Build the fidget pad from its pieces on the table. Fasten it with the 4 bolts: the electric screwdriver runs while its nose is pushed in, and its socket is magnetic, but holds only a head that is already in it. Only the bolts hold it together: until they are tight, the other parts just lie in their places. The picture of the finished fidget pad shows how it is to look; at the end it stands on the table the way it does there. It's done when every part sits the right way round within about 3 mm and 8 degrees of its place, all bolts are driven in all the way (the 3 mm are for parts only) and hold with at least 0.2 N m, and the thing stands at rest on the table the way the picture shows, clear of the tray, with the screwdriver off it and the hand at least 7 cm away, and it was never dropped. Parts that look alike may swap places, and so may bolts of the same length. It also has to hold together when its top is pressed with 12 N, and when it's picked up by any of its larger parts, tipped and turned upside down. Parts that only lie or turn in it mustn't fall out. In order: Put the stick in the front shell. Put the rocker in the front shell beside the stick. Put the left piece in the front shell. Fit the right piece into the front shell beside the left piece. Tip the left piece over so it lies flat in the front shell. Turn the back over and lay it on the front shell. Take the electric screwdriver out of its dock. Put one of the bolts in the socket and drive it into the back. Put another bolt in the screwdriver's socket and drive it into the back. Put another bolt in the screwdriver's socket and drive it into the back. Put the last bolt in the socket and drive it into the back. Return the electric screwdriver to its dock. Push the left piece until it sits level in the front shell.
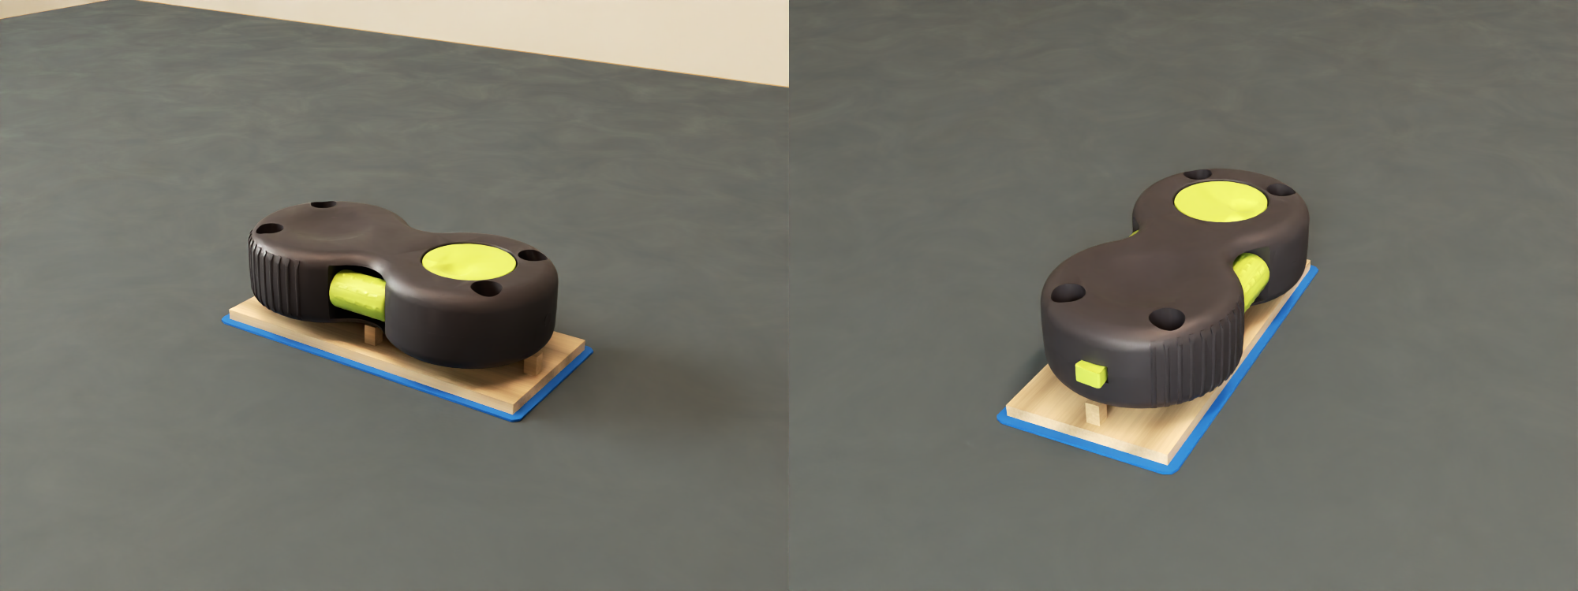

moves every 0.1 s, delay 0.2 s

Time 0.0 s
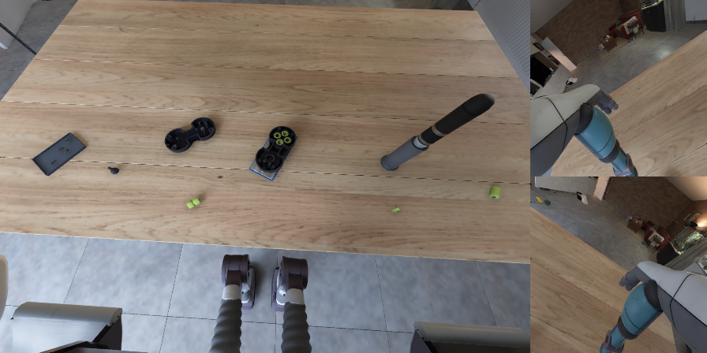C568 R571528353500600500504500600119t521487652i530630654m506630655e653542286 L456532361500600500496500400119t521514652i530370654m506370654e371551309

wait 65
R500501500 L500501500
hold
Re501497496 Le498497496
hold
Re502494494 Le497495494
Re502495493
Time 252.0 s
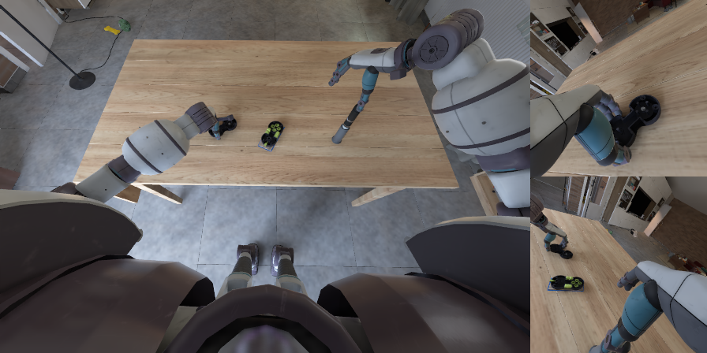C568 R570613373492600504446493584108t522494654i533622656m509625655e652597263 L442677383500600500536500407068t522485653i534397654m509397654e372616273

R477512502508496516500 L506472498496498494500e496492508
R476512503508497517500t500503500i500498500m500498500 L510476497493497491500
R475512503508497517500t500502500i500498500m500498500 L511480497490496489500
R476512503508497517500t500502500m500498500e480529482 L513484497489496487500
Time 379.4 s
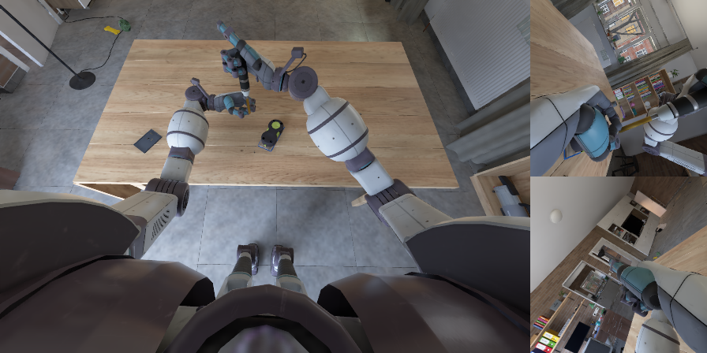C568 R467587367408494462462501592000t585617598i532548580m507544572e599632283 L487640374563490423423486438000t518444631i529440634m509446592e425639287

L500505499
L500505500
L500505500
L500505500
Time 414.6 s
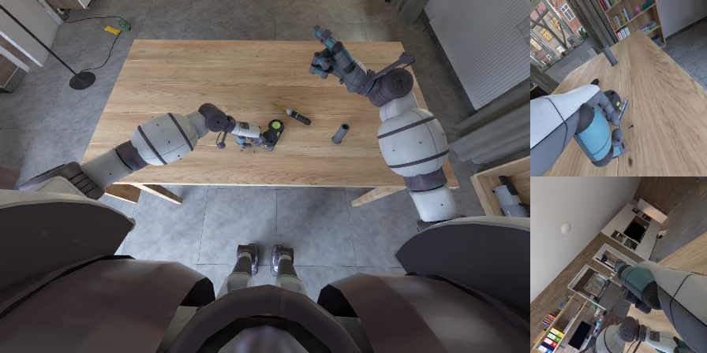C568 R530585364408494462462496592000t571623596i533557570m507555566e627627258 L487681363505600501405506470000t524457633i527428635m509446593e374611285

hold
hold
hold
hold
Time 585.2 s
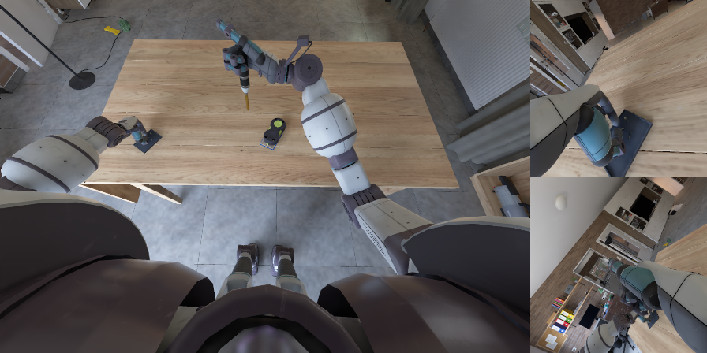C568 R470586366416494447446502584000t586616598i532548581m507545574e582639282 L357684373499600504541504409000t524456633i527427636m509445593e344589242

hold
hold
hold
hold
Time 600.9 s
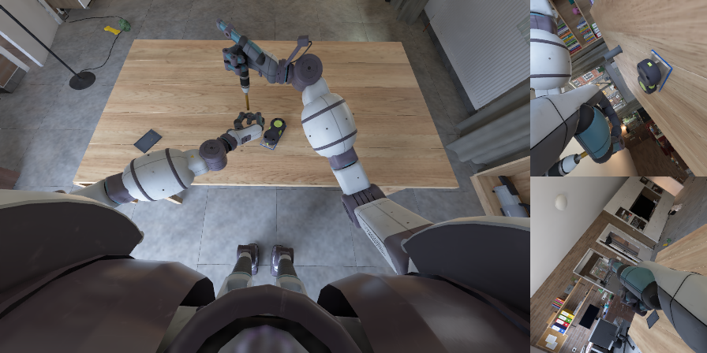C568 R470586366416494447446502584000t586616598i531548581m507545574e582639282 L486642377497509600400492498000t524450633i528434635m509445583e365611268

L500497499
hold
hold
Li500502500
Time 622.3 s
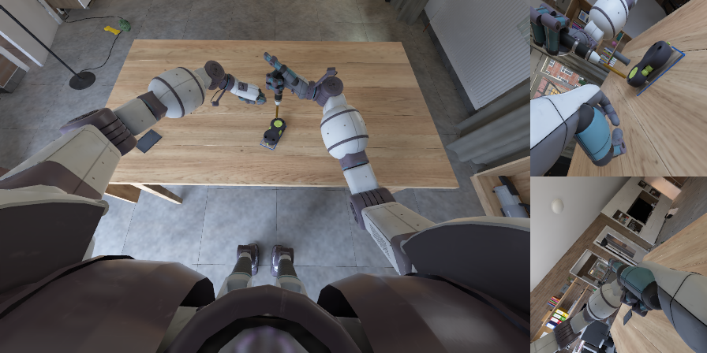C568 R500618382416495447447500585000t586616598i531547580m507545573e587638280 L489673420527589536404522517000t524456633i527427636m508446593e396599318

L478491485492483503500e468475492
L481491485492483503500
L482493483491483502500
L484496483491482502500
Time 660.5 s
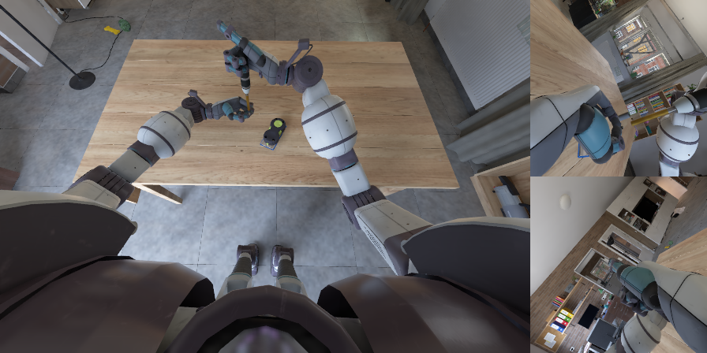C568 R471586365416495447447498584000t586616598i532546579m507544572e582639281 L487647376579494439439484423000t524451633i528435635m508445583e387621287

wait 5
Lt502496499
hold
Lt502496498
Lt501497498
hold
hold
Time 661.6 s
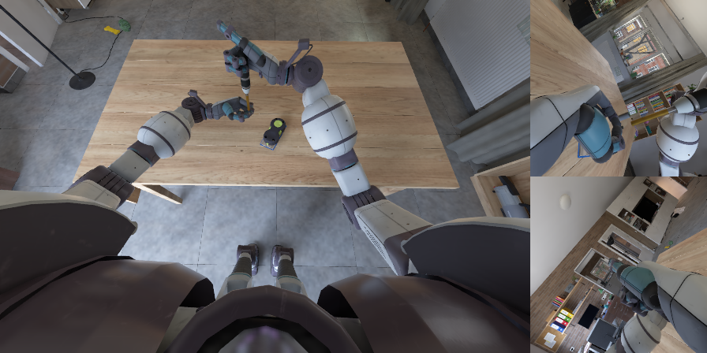C568 R471586365416495447447498584000t586616598i532546579m507544572e582639281 L487647376579494439439484423000t525450633i528435635m508445583e387621287

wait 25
L501498500502500498500
L501496500504500497500
L501495500507500495500
L501494500508500493500e507505500
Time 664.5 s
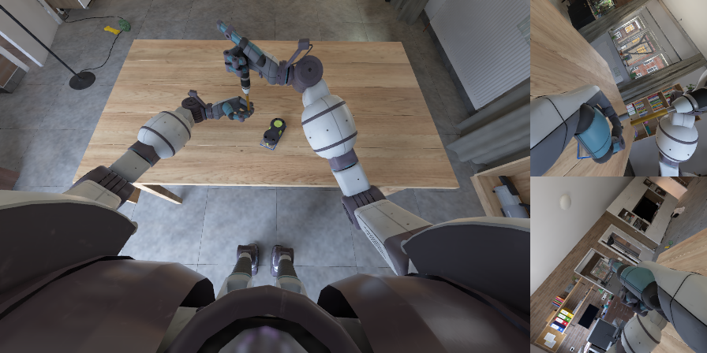C568 R471586365416495447447498584000t586616598i532546579m507544572e582639281 L487646376579494439439487422000t525450633i528435635m508445583e388622287

L501494499509500492500
L499492500509500492500
L499493500508500494500
L500495501506500495500
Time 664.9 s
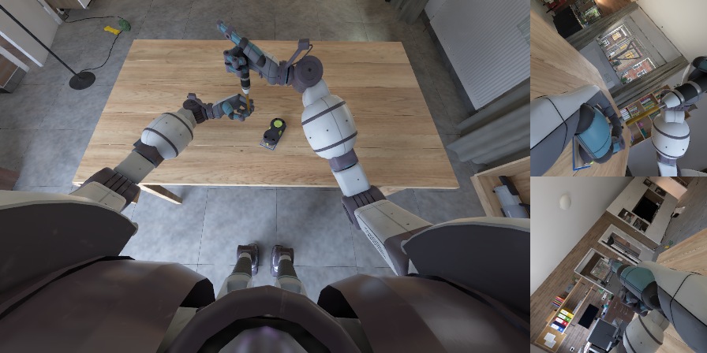C568 R471586365416495447447498584000t586616598i532546579m507544572e582639281 L487644376578494438438503421000t525450633i528435635m508445583e391624286

hold
hold
hold
hold
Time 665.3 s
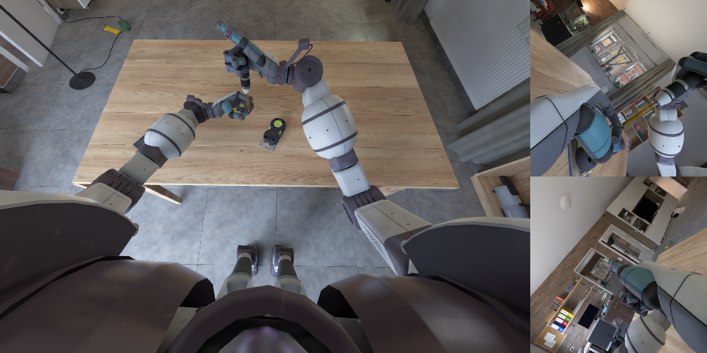C568 R471586365416495447447498584000t586616598i532546579m507544572e582639281 L487642376578495438439510422000t525450633i528435635m508445583e393625286

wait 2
L500499499
L500497500
L499497500
L499497500500501500500
L500497500
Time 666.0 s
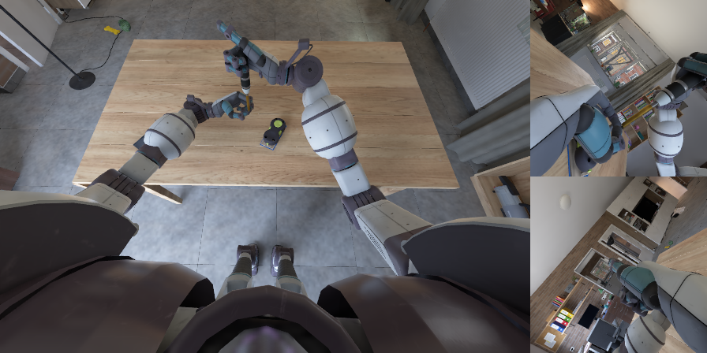C568 R471586365416495447447498584000t586616598i532546579m507544572e582639281 L487642376578494438439510422000t525450633i528435635m508445583e393625286

L500497500
L500497500
L500496500
L500496500
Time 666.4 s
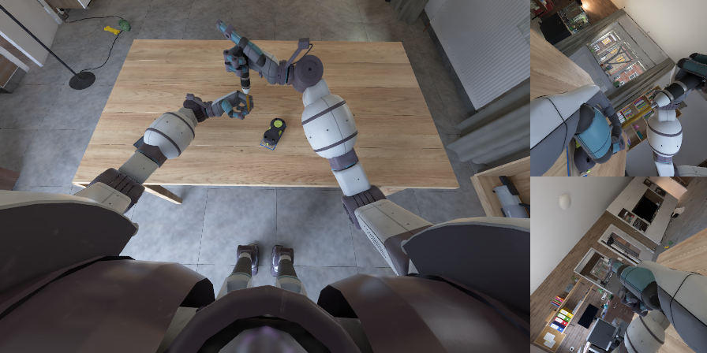C568 R470586365416496447447499585000t586616598i532546579m507544572e582639281 L487641376578494437438510422000t524450633i528435635m508445583e393625287

R500500500 L500500500
hold
hold
hold
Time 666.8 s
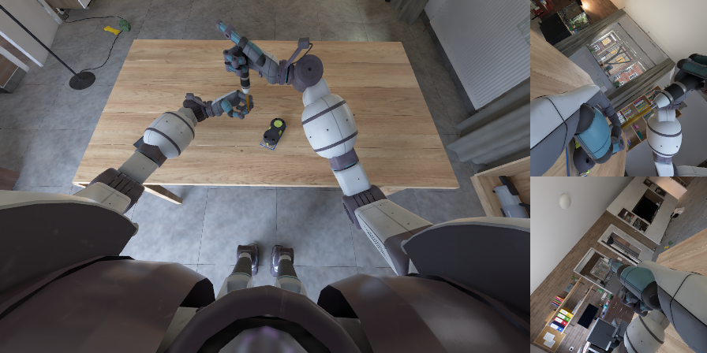C568 R470586365416496447447499585000t586616598i532546579m507544572e582639281 L487641376578494437438510422000t524450633i528435636m508445583e393625287

R500499500501500499500
hold
hold
hold
hold
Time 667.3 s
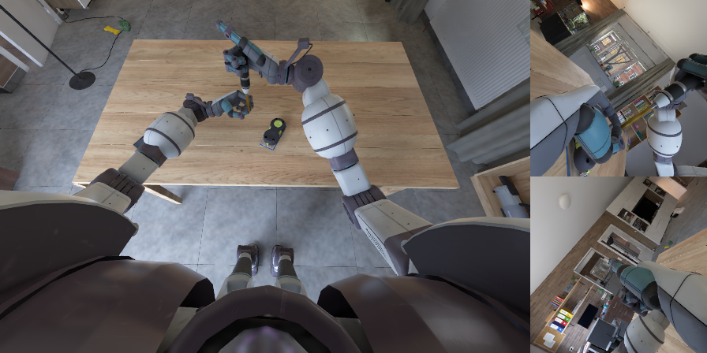C568 R470586365416496447447499585000t586616598i532546579m507544572e582639281 L487641376578494437438510422000t524450633i528435636m508445583e393625287

hold
L502500500
L503500500
L503499500
L502499501
L500499502
L499499502498500502500
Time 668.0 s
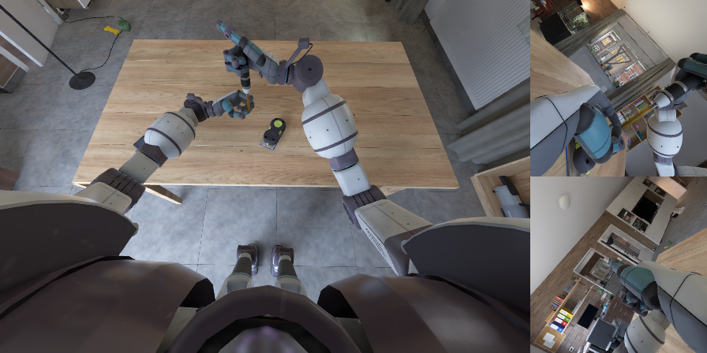C568 R470586365415496447447499585000t586616598i532546579m507544572e582639281 L488641376578494437438510422000t524450633i528435636m508445583e393625287

L499499501494500505500
L499499499491500507500
R500500499 L499500498490499508500
L498500498491499508500
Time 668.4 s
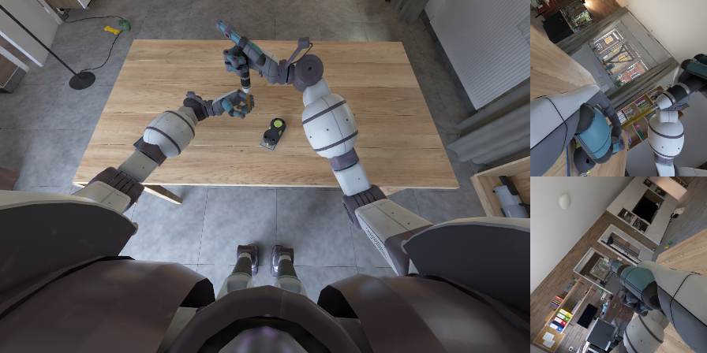C568 R470586365416496447447498585000t586616598i532546579m507544572e582639282 L488641377578494437438505422000t524450633i528435636m508445583e392624287

L499499498491500508500
L498499498493500506500
hold
L499499499499500501500
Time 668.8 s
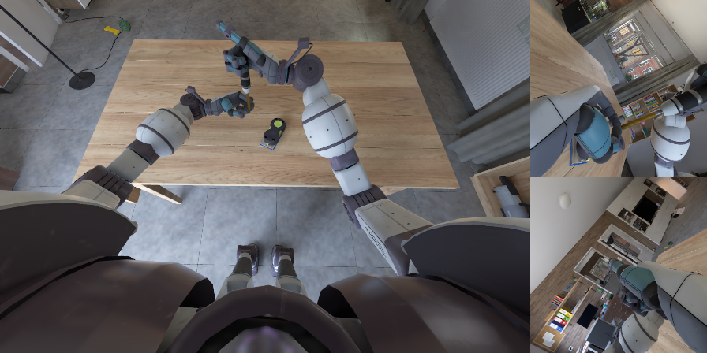C568 R470586365416497447447498585000t586616598i532546579m507544572e582639282 L487641376579494439438488422000t524450633i528435636m508445583e386620287

hold
hold
hold
hold
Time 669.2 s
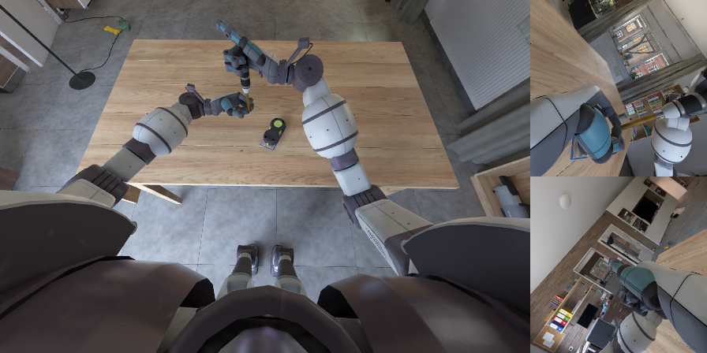C568 R470586365416496447447498585000t586616598i532546579m507544572e582639282 L487641376579494439439483423000t524450633i528435636m508445583e384619287

hold
L500498500t502496498m500500501
L500497500m500500502
Lm500500503
L500497500
L500497500m500500502
L500497500
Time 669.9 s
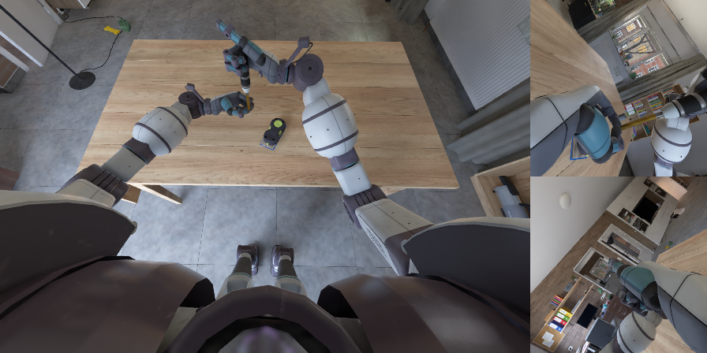C568 R470586365416497447447498585000t586616598i532546579m507544572e583639282 L487640376579494439439483423000t523450633i528435636m509445585e384619287

hold
L500498499
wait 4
L500498500
L500497500
hold
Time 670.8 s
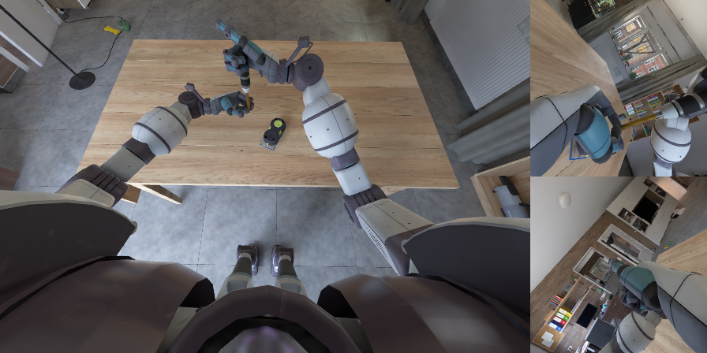C568 R470586365415497447447498585000t586616598i532546579m507544572e583639282 L487640376579494439439483423000t523450633i528435636m509445586e384619287

Li501504498
L500498500
L500497500t504495497i501505497m500500499
Lm500500498
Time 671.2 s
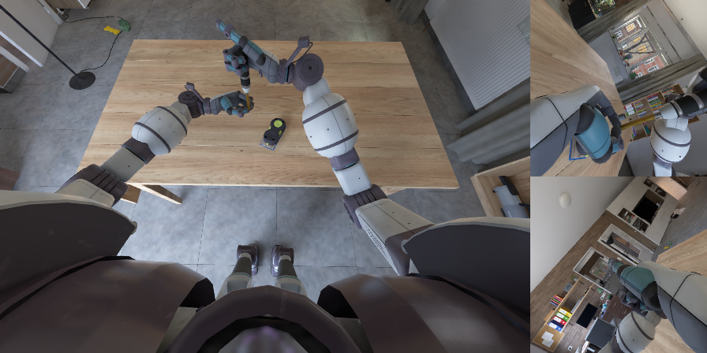C568 R470586365416497447447498585000t586616598i532546579m507544572e583639282 L487639376579494439439483423000t523450633i528434636m509445586e384619287

Lt504494497i501506496
Ri500501496 Lt503497499i501504498
hold
Lt503498499m500500501e526528484
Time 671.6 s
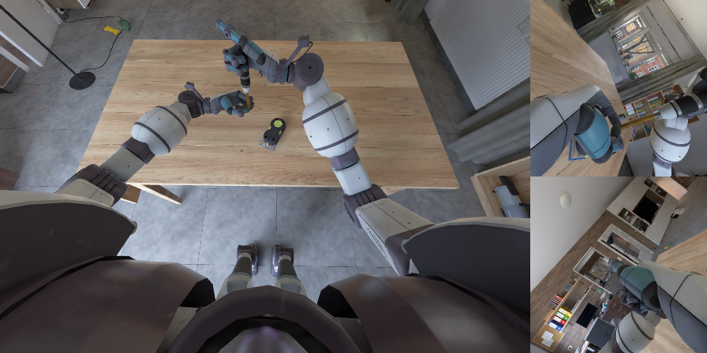C568 R470586365416498446447498584000t586616598i532546579m507544572e583638282 L487639376579494439439483423000t523449632i528434636m509445585e384619287

Lm500500502
L500504498
L498503501t503499500
Lt501500500i500501499m500500499
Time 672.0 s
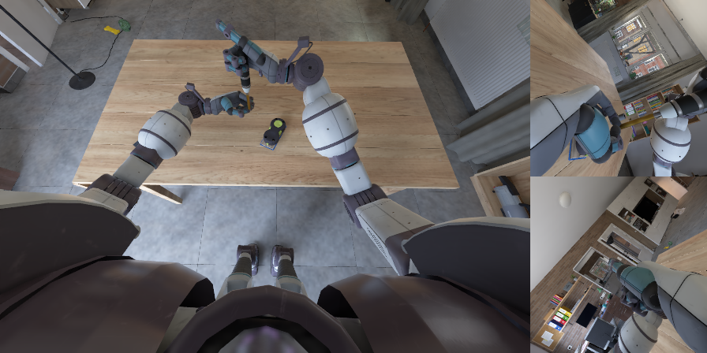C568 R470586365416498446446498584000t586616598i532546579m507544572e582638282 L487639376579494439439483423000t522449632i528434636m509445586e390626283

Lt499500500i500499500
Lt499500500
Lt500501500i500499500
Lt500502500i500499500
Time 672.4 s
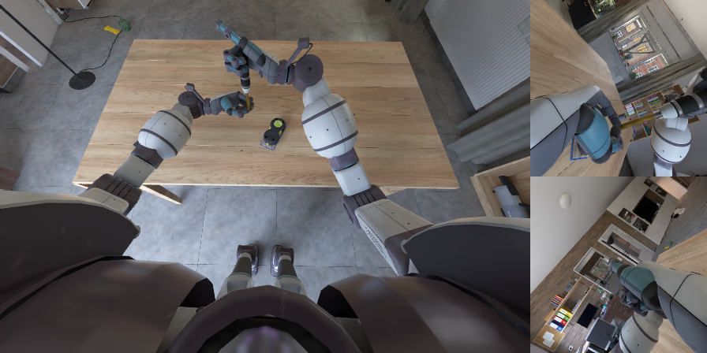C568 R471586365416497446446498584000t586616598i532546579m507544572e582639282 L487640376579494439439483423000t522449632i528434636m509445585e391626283

Lt501504500i500497500
Lt501508501i499493500m500500502
Lt502509501m500500505
Li499496499m500500506
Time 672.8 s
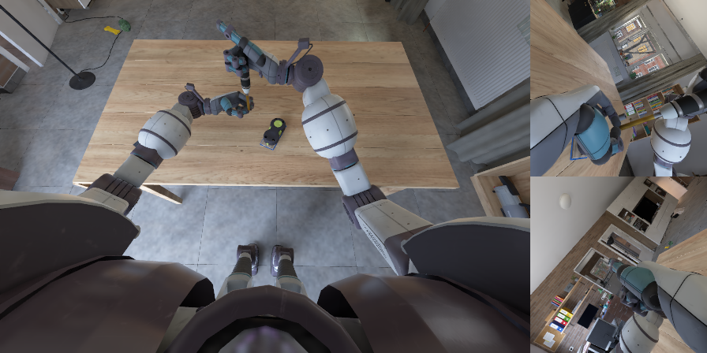C568 R470586365416496447447498585000t586616598i532546579m507544572e582639281 L487640376579494439439483423000t522452632i528432636m509445585e391626283

Lt501501500
Lt501498500m500500503
Lt500497500
hold
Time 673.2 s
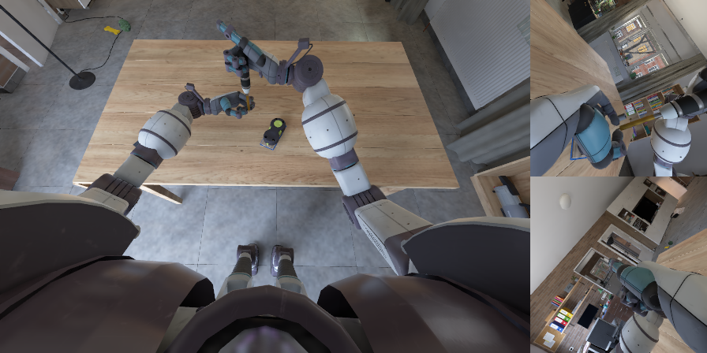C568 R470586365416496447447498585000t586616598i532546579m507544572e582639281 L487640376579494439439483423003t524459633i527426635m509446591e391626283

hold
L498501501
L495503503
L491506507
L487509510i500501500
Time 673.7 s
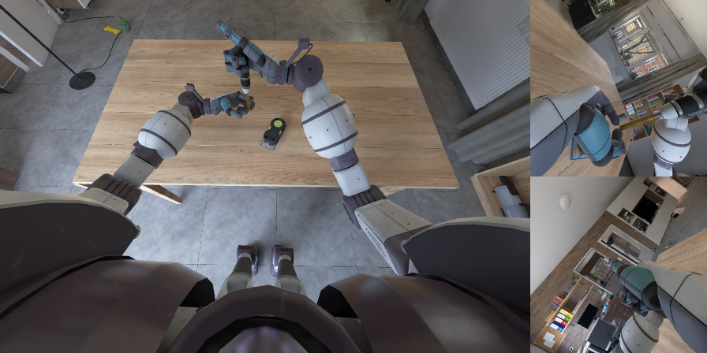C568 R470586365416496447447498585000t586616598i532546579m507544572e582639281 L487640376579494439439483423000t524457633i527426635m509446593e391626283

L487510511t500499499i500502499
L489509510t501496498i501504498m500500497
L494506505t500500501i500500501m500500501
Lt500501501i500499501m500500501
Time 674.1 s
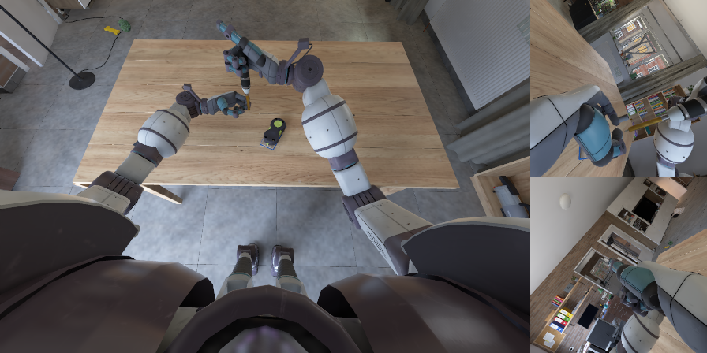C568 R470586365416496447447498585000t586616598i532546579m507544572e582639281 L482644380579494439439483423000t524456633i527427635m509446593e392626285

L500500500
hold
hold
hold
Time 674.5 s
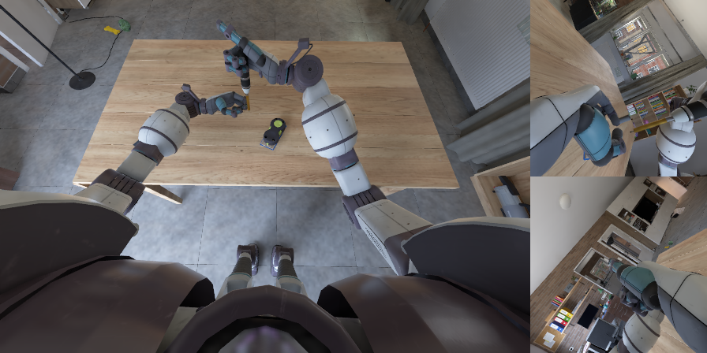C568 R470586365416496447447498585000t586616598i532546579m507544572e582639281 L480645381579494439439483423000t524456633i527427635m509446593e393625287

hold
hold
hold
hold
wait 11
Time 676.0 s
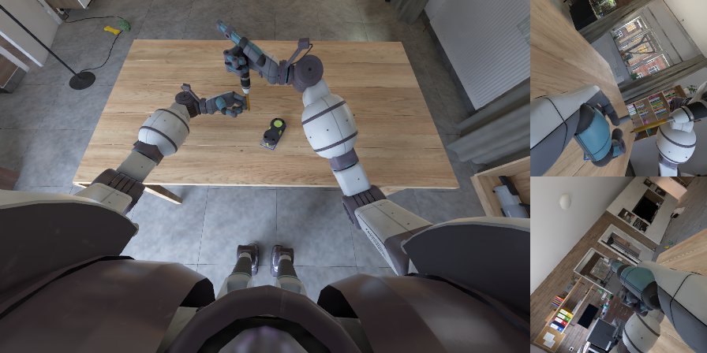C568 R470586365416496447447498585000t586616598i532546579m507544572e582639281 L480645381579494439439483423000t524456633i527427635m509446593e393625287

hold
hold
hold
hold
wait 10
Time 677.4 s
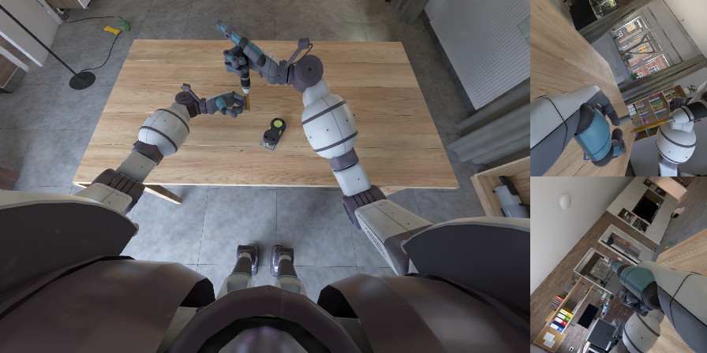C568 R470586365416496447447498585000t586616598i532546579m507544572e582639281 L480645381579494439439483423000t524456633i527427635m509446593e393625287

hold
R501501499 L500500499501500501500
R504505498 L500500499502499502500
R510513495 L499502498503498505500
R517522492 L499504497505497508500
R522531489500500500500 L498506496507496511500
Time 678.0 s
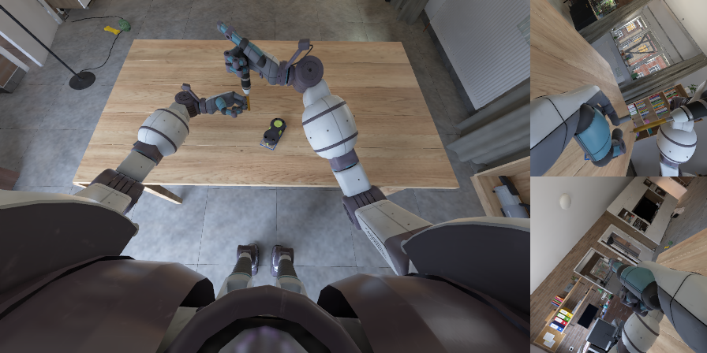C568 R471587364416496447447498585000t586616598i532546579m507544572e583639281 L480645381579496439439484422000t524456633i527427635m509446593e393625286

R526538488 L498507496509494514500
R526542488 L498508495510494515500
R523540489 L498508495510494516500e473486488
R518535492500499500500 L498509494509494516500
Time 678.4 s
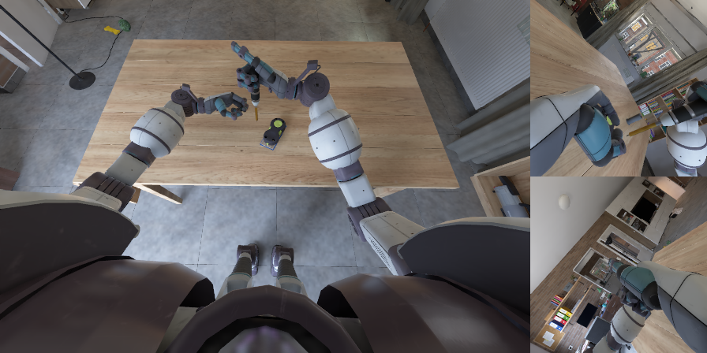C568 R479599361415496447447498585000t586616598i532546579m507544572e587643271 L480649380582513444446482418000t524456633i527427635m509446593e386623282

R511528496 L497508495510494515500
R505521499 L498508494510494515500
R501512499 L498508494510494515500
R499506499 L499509493510494516500
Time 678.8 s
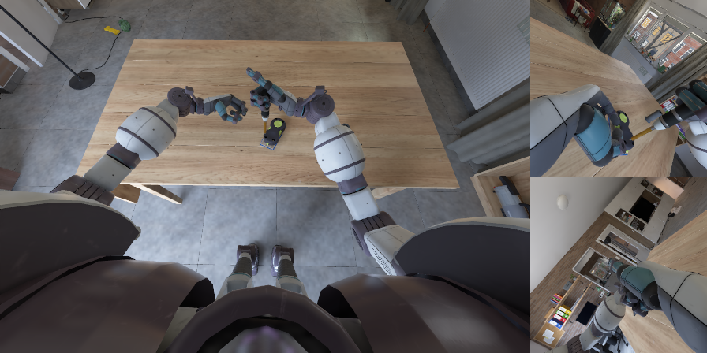C568 R487614357415495447447499585000t586616598i532546579m507544572e589645261 L479653378580538454457483411000t524456633i527427635m509446593e376617278

L500510493510494516500
L501508493510494516500
L501508494510494515500
L501508494510494515500
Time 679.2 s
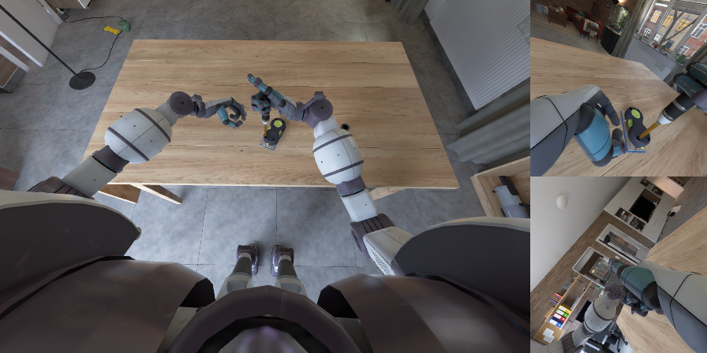C568 R487617357416495446446499584000t586616598i532546579m507544572e589646260 L478658376572561467468487406000t524456633i527427635m509446593e368611275

L501510493510494515500
L500510494510494516500
L500511494510494516500
L501510495510494516500
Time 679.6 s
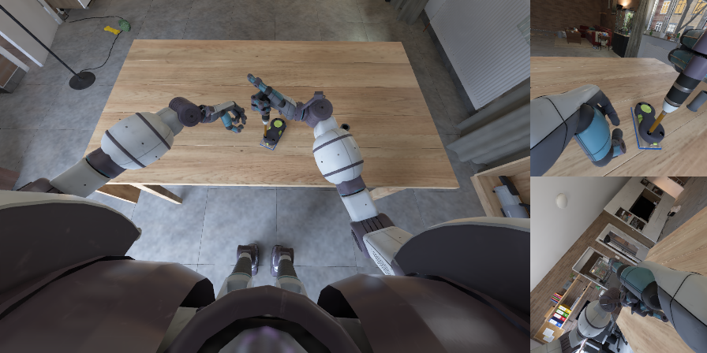C568 R487617357416495446446499584000t586616598i532546579m507544572e589646260 L478662375559579483479495402000t524456633i527427635m509446593e364609272

L501511494510494516500
L501512494510494517500e515520489
L500512494510494517500
L500513494510494516500
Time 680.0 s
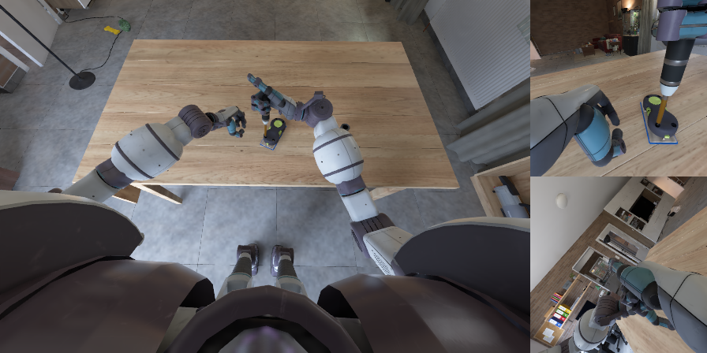C568 R487617357416495446446499584000t586616598i532546579m507544572e589645261 L478667373541591499487504401000t524456633i527427635m509446593e368615267

L501513494510494516500
L501513493510495516500
L502513494509495515500
L501511495507496512500
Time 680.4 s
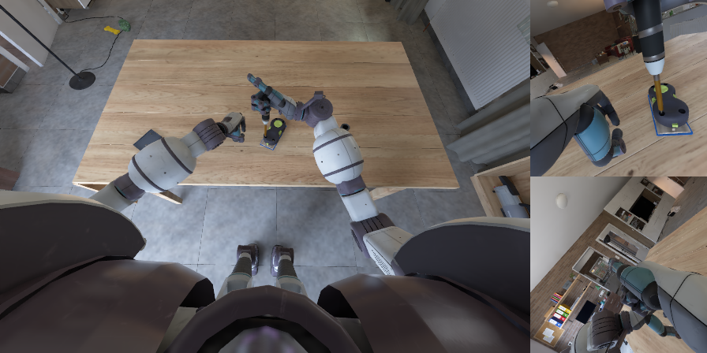C568 R487617357416495446446499584000t586616598i532546579m507544572e589645261 L477672371520597514493516402000t524456633i527427635m509446593e375624262

L501508497504497509500
L500505498502498505500
hold
hold
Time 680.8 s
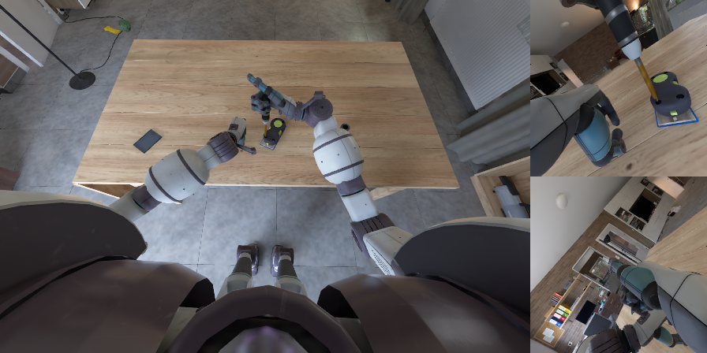C568 R487617357416495446446499584000t586616598i532546579m507544572e589645261 L476676370503597525495525403000t524456633i527427635m509446593e382630259

hold
hold
hold
hold
hold
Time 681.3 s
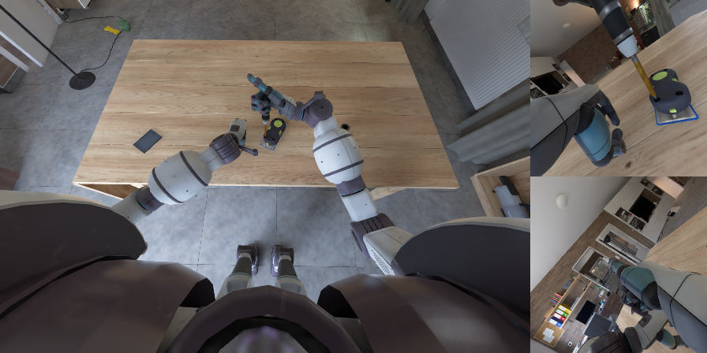C568 R487617357416495446446499584000t586616598i532546579m507544572e589646261 L476676370501597525496525403000t524456633i527427635m509446593e383631258

hold
hold
hold
hold
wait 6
